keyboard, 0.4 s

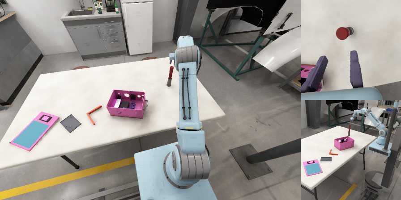R 217 513 813, -3 94 35, 99 -1 10, 47. Base. Camera 1568, 0 78 63, 100 0 0

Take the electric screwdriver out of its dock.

> a2 f19 w5 i4
